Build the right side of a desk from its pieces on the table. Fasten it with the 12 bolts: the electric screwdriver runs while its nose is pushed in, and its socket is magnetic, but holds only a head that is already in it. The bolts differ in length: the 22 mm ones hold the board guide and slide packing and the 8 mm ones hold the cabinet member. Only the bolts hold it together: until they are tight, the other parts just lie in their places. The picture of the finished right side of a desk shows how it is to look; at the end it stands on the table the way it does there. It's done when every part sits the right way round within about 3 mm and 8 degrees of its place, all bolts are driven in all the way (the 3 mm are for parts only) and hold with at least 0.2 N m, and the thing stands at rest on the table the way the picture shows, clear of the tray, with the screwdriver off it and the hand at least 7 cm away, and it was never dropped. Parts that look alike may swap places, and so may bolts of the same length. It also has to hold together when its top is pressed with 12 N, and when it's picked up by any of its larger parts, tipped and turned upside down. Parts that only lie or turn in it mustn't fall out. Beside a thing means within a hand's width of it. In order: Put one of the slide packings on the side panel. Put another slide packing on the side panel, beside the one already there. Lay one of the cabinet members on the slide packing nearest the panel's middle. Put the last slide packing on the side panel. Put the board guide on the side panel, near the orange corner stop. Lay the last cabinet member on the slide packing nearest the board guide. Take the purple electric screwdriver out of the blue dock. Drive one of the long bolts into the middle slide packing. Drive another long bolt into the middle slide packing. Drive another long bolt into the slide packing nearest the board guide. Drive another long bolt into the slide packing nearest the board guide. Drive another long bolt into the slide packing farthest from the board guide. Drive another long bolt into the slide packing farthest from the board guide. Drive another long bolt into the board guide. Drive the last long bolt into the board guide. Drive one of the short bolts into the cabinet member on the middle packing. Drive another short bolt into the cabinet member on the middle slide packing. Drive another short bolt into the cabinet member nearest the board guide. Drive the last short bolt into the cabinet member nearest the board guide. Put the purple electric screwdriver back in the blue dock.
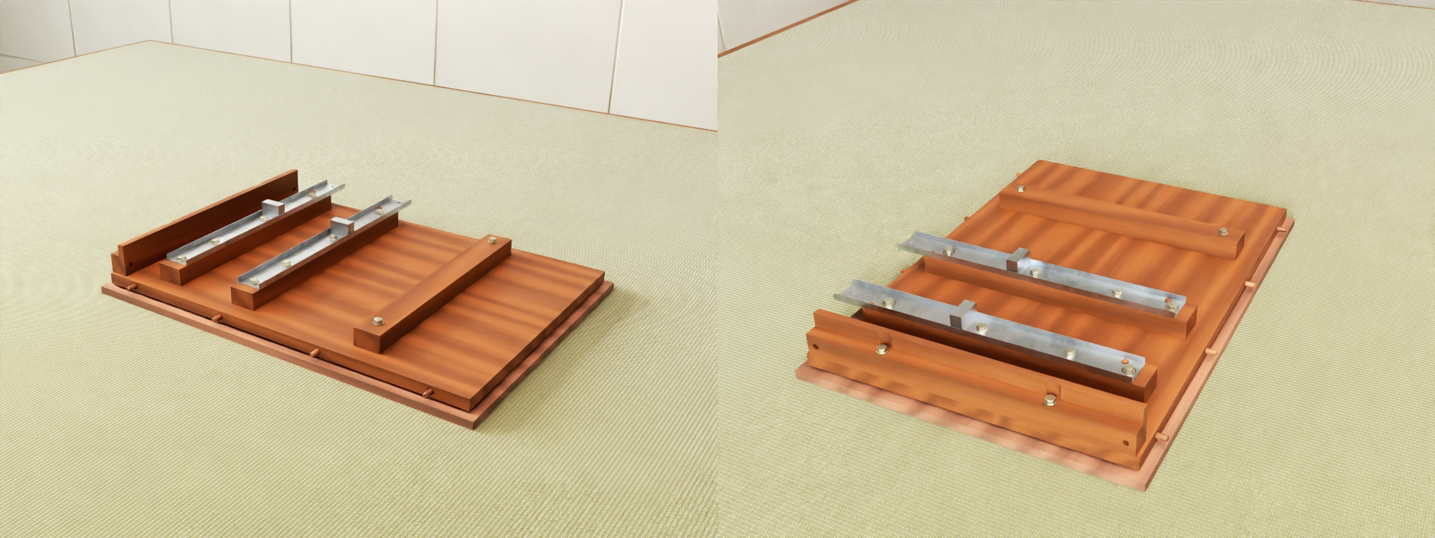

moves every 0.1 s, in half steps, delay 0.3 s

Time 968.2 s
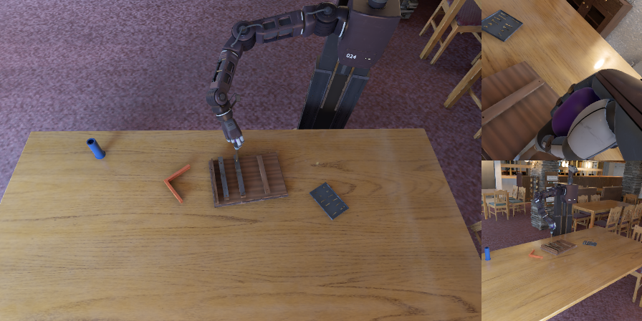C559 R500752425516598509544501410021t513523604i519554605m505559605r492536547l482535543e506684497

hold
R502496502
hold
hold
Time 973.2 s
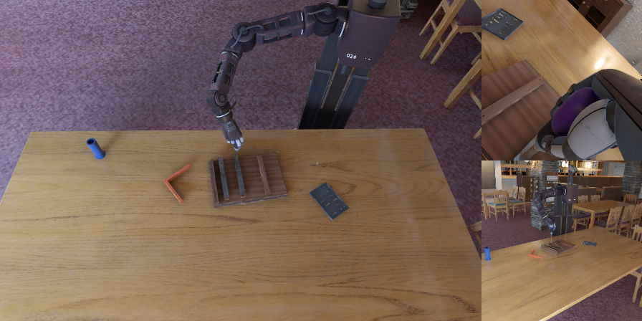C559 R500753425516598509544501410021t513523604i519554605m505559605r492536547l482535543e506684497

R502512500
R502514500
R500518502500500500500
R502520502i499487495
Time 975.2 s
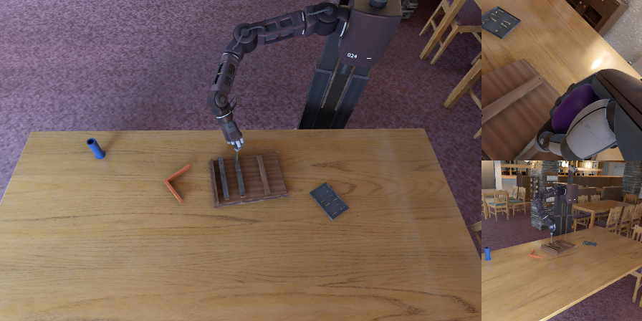C559 R500755425517598508542500409019t517524604i520554605m505557604r492536547l482535543e506686496

hold
R502526504502500500500
hold
hold
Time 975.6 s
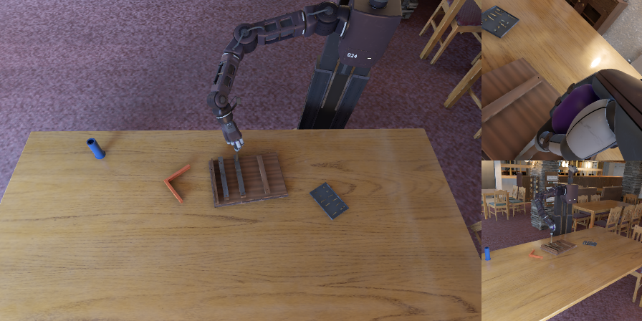C559 R500755424517598508541500409019t517524604i520553605m505557604r492536547l482535543e506686496

hold
hold
R502526502
hold
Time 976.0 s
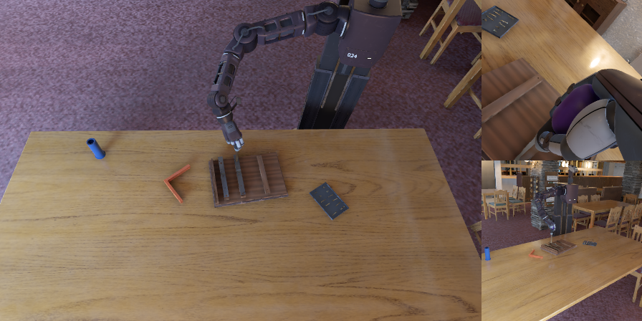C559 R500755425517598507541500409019t517524604i520553605m505557604r492536547l482535543e506686496

hold
R502526500504502500500
hold
hold
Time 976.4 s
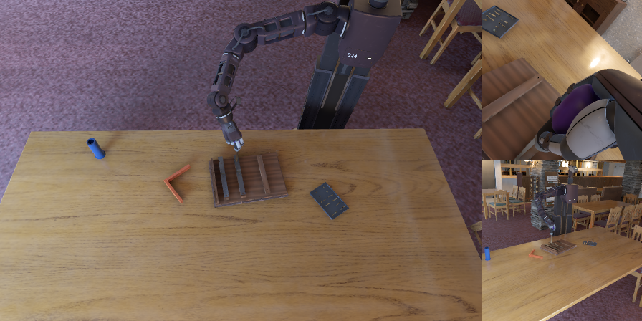C559 R500756424517598507541500409019t517524604i520553605m505557604r492536547l482535543e506686496

R502526502
hold
R504526502502500502500
hold
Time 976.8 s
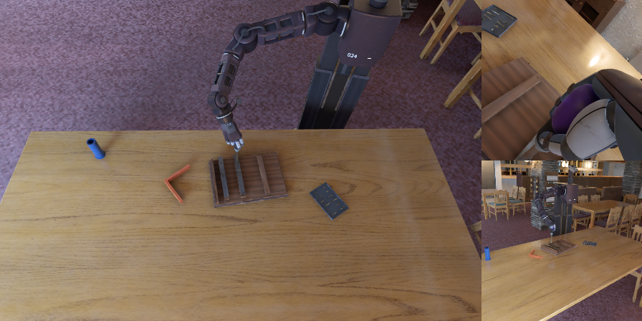C559 R500756424517598507539500408019t517524604i520553604m505557604r492536547l482535543e506686496

R502526504502500500500
hold
R500526502
hold
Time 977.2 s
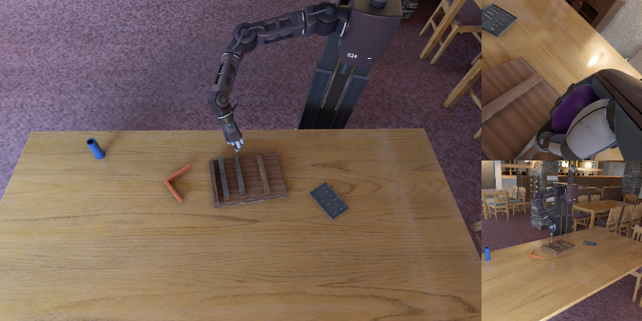C559 R500756424516598507539500408019t517524604i520553604m505557604r492536547l482535543e506686497

R502526502
hold
R502526504502500500500
hold
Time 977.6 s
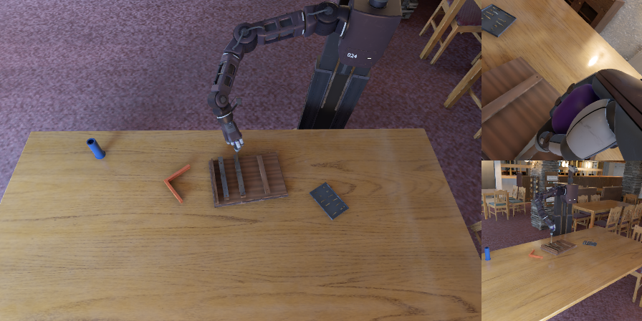C559 R500756424517598507539500408019t517524604i520553604m505557604r492536547l482535543e506686496

hold
R502526500504500500500
hold
hold
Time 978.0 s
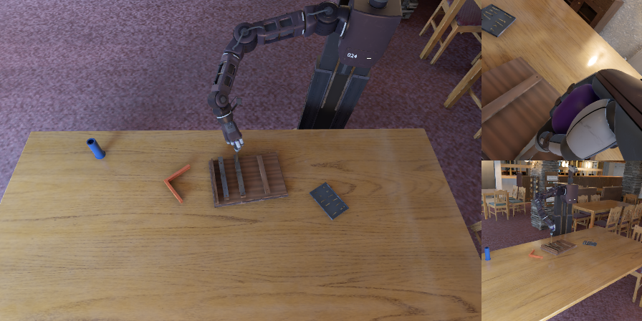C559 R500756425517598506538499408019t517524604i520553604m505557604r492536547l482535543e506686497

R504526504502500502500
hold
hold
R502524500504500500500
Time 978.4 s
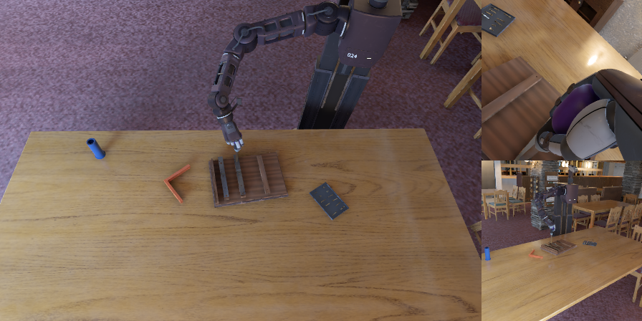C559 R500756424517598507538500407019t517524604i520553604m505557604r492536547l482535543e506686497

hold
hold
R502524502502500500500
hold
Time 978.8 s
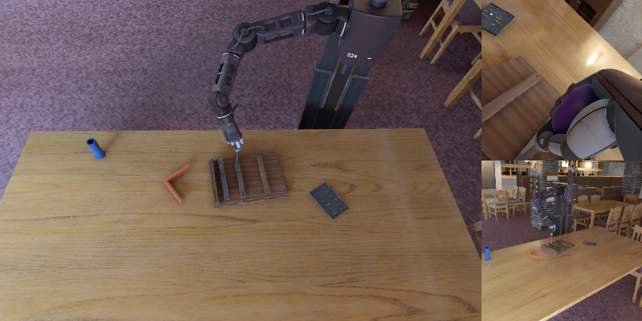C559 R500756424517598507537500407019t517524604i520553604m505557604r492536547l482535543e506686497

hold
R500524502502500500500
hold
R500500496500500500500t501528488m499487495
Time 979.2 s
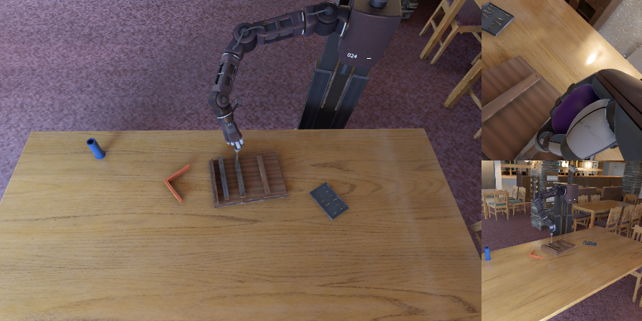C559 R500756424517598507537500407019t517524604i520553604m505557604r492536547l482535543e506686497

hold
Rt499527489i498491497
hold
R502506500
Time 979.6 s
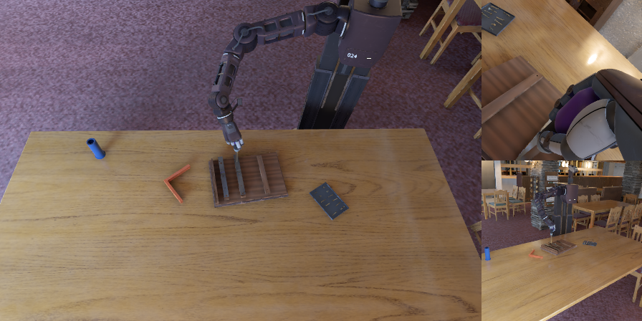C559 R500756424518598507537500407016t517525604i520550604m505557604r491536547l482535543e506686497

Rt502529488i499493497
hold
Rt499527488i498491496
hold
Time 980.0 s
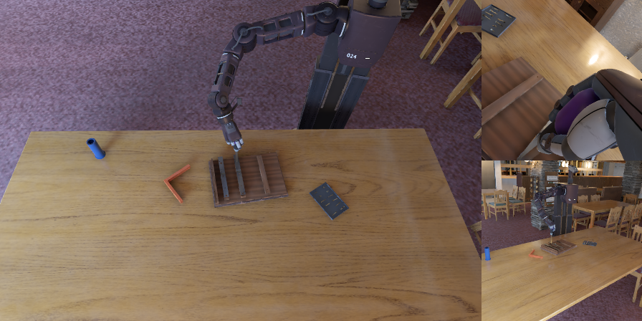C559 R500756424518598508538500407016t517525604i520550604m505557604r491536547l482535543e506686497

Rt498525490i498492497
R500502498t498523491i499493497m500489496
Rt498516495i499495499m500492498
R500502498t499505499i499499500m500498500
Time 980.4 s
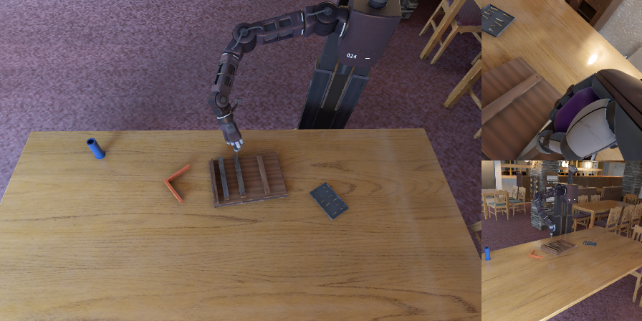C559 R500756424518598507537500407016t517525604i520550604m505557604r492536547l482535543e506686497

Rt500499500i500501500m499501500
Rt500497500i500503500m500503500
Ri500504500m500504500
Rt500499500
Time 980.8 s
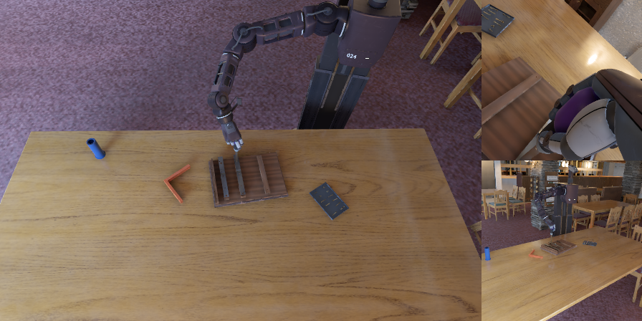C559 R500756424518598507537500407018t518523604i520551605m506557605r492536547l482535543e506686497

Rm500498500
hold
Rt498495499i500504500m500500499r500499501l500500501
Rt496495500i500505501m500503500r500499504l501498502
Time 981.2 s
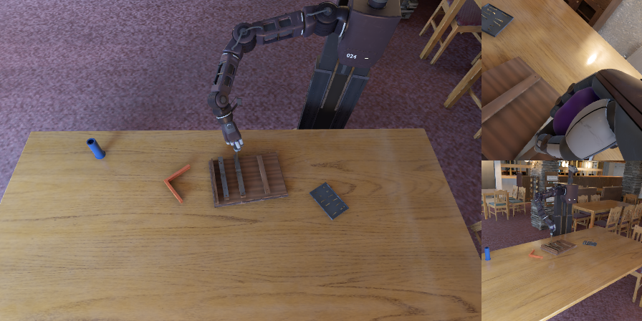C559 R500756424517598507537500407025t518520604i520555604m505561605r492536547l482535543e506685497

Rt494495500i500505501r500499504l500499504
Rt494497500i500504501r500499508l500499503
Ri500503500m500501500r500499508
R502504502500500502500t497499500r500500508l500500501
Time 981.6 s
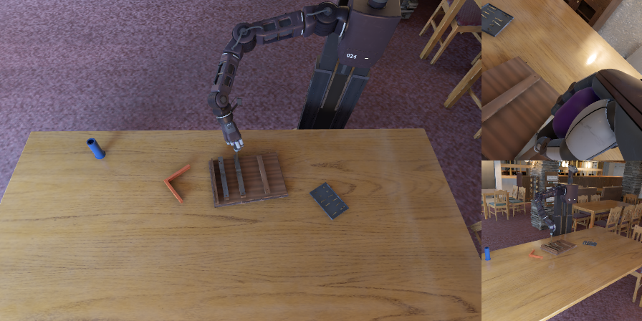C559 R500756424517598507537500407031t515516604i520559605m505561605r492535549l482534544e506685497

R502502502500500504500t499500500l500500501
R502502502498500506500l500500501
R502502500498500506500t501501500r500500502l500500501
Rt501502500l500500501
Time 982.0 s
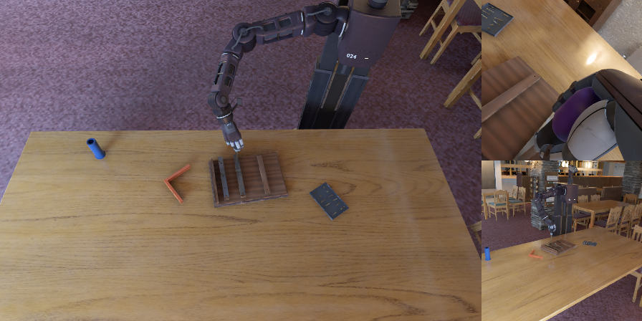C559 R500756424516598506537500407036t510514604i520562605m505562605r492534557l482533547e506685498

Rr499501500l501500502
Rt501500500i500499500m500499500r499500498
Rt502503500i500498500r500500497
Rt502509499i500496499m500496499r501500497l500500499
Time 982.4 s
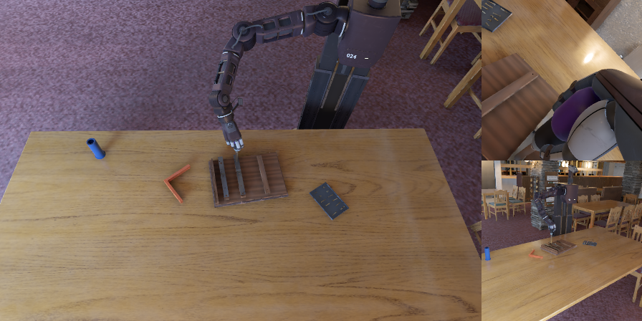C559 R499756424513599505537500407035t511515604i520563605m505562605r492534560l482533549e506685499

Rt502516497i499493498m500494498r501500497l500500498
Rt502516496i499493498m500493498
Rt501511498i500497500m500497500r500500497l500500498
Rt501514497i500498500m500497499
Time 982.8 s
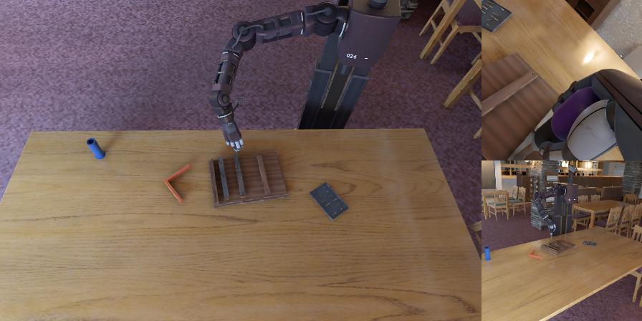C559 R499756424513599505537500407028t513519604i520559605m505560604r492534557l482533549e506685499

Rr500500497l501500498
Rt501517495i499494499m500493498
Rr500500498l500500498
Rr500500498l500500498
Rr500500498
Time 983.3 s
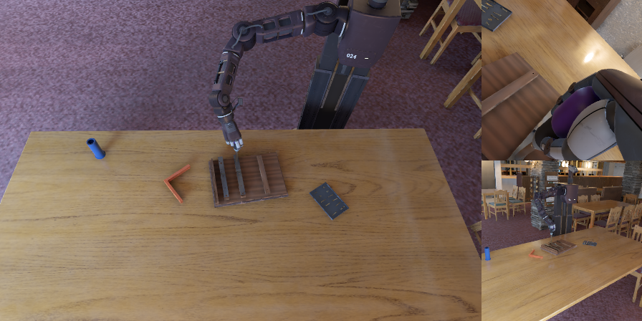C559 R499756424513599506537501407023t513521604i519555604m506557604r492534552l483533546e506685499

Rr500500498l500501499
Rr500500498l500501499
Rr500500498
Rr500501498l500501499
hold
R502504500500498500500
R502504500500496500500r499501499
R504502500500490500500
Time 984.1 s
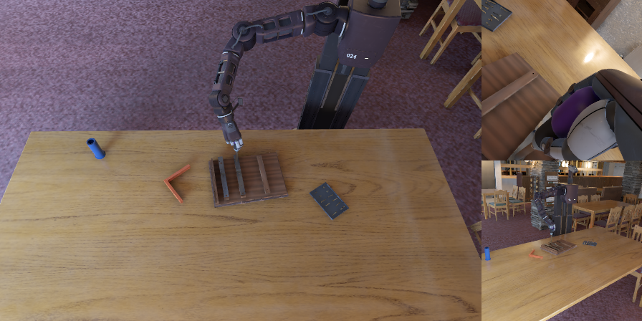C559 R499756424513599506537500407023t513521604i519555604m506557604r492535548l482535543e506685499

R504500498500484500500
R502498500500478500500r500501499
R502496500500476500500i500495499
R504492500500480500500t500517496
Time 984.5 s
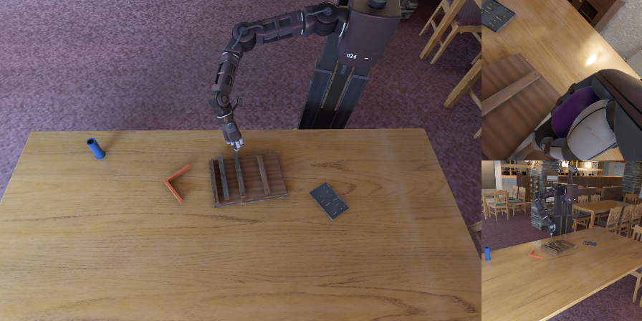C559 R499756424513599507542501409023t513521604i519555604m506557604r491536547l482535543e506685497

R504490502498494500500
R504486500498510500500
R504482500500516500500m499493498
R504482500500516500500
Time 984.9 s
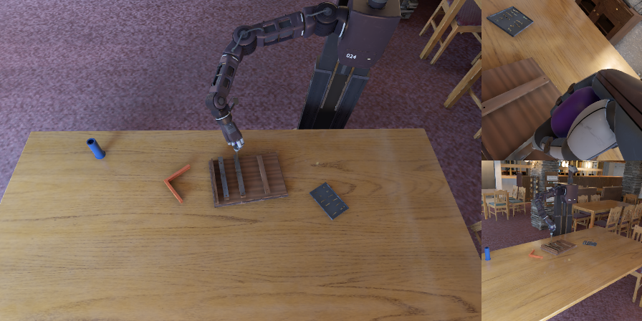C559 R499755424512599508552501415023t514521604i520555605m506557604r492536547l482535543e506686495

R504488500
Rt501516495
hold
hold
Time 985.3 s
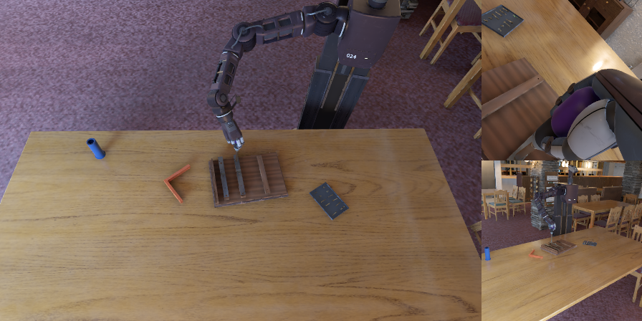C559 R500753424513599507544500410022t513521604i520555605m505558605r492536547l482535543e506684498

Ri499494498
Rm500492497
R502496502
hold
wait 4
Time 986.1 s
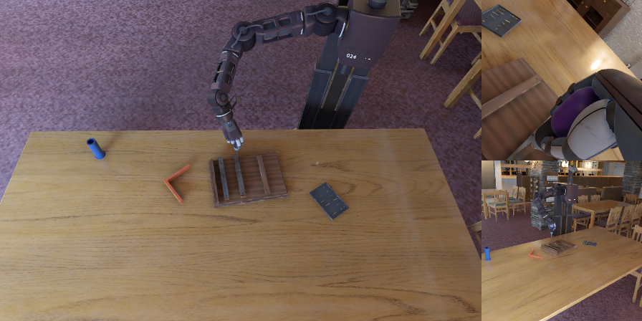C559 R499753424513599507544500410022t513521604i520555605m505557605r492536547l482535543e506684498

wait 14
Rt502516495
hold
hold
hold
hold
hold
hold
hold
hold
hold
hold
hold
Rt501515496
hold
hold
hold
hold
hold
hold
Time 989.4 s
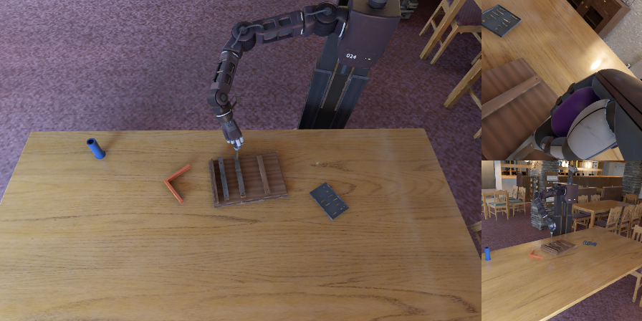C559 R499753424513599507544500410022t513521604i520555605m505557605r492536547l482535543e506684498

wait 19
Rt500515496
R506488500500502500500
R510478498i498494498
R526470492500504502500
R542468483500506502500t501516496
R562472473500510500500
R580478467500514500500i500494498
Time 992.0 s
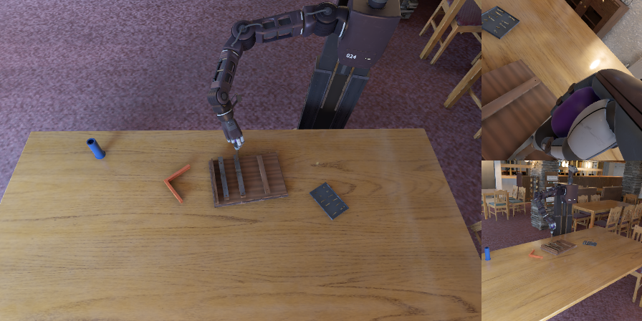C559 R501750423513599507543501410023t512521604i519555605m505557605r492536547l482535543e505683499

R593486459500518500500e500488486
R599492457500522500500
R599494455500522498500
R601496458498522498500
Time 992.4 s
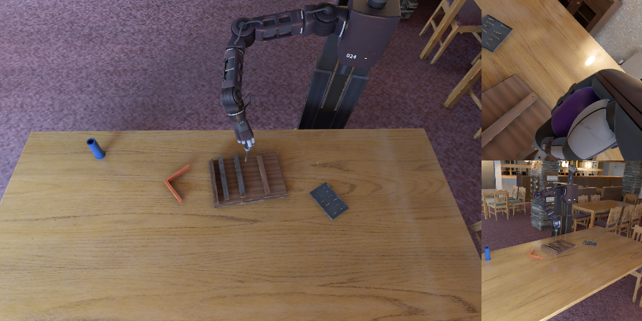C559 R515746417513599506534501406022t512521605i519555604m505557605r492536547l482535543e505681499

R601498460498520500500
R597498459500520500500
R599498457500522500500
R599498455500522500500
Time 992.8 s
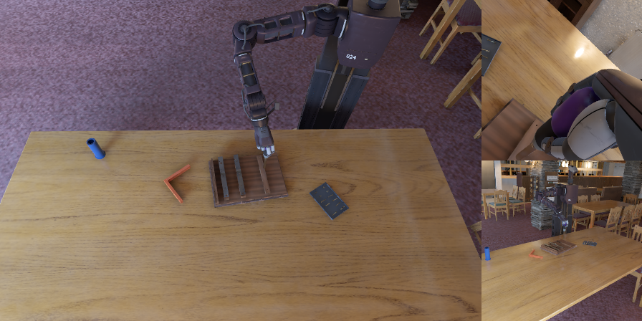C559 R534746408514599503521500402022t512521605i519555604m505557605r492536547l482535543e506680491

R605496454500522500500
R601496454500522498500t502515495
R603496456498522500500e547520421
R601496458498522500500
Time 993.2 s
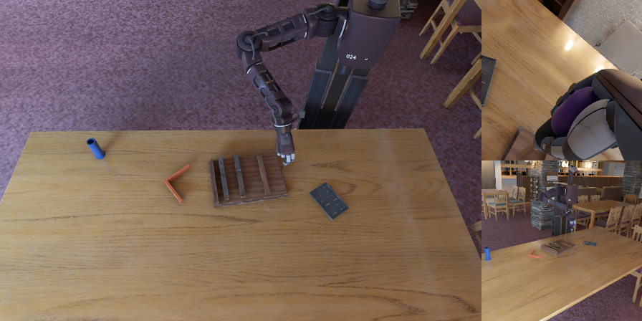C559 R553746399514599502507501400022t512521605i519555604m505557605r492536547l482535543e511684477

R601496456500522500500t501515496
R597500461500522500500
R597496459500520500500e573516423
R599496457500520500500
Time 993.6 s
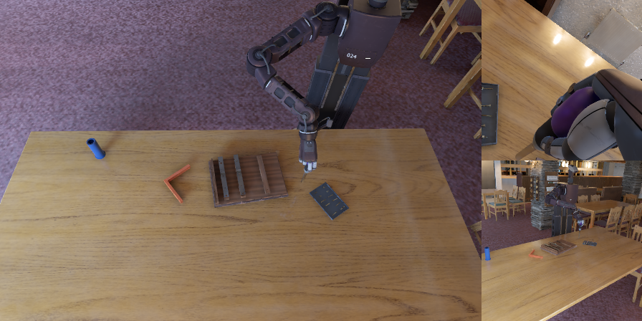C559 R575746389515599500490501400022t513521604i519555604m505557605r492536547l482535543e522688462

R601494454500520500500
R601500458498520500500
R587512465498518500500e591516451
R574528473498516500500
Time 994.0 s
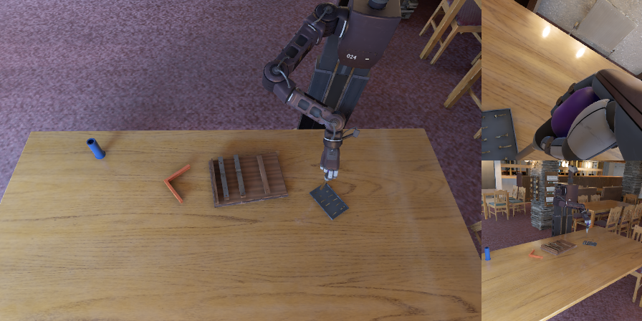C559 R592746381515599498478502402022t513521604i519555604m505557605r492536547l482535543e537692447

R552540481500512502500
R532546490m500492497
R514540496
R504532502
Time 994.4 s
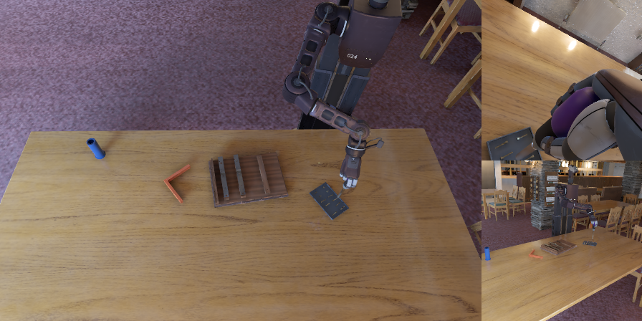C559 R607751375515599497468502405022t513521604i519555604m505557605r492536547l482535543e554696440

R500516502
hold
R502498502
hold
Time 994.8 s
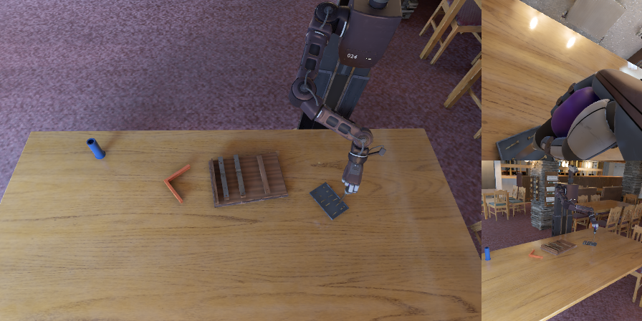C559 R608757375514599496467501406022t513521604i519555604m505557605r492536547l482535543e557700440

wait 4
Rt500515496
hold
hold
Rt501515496
hold
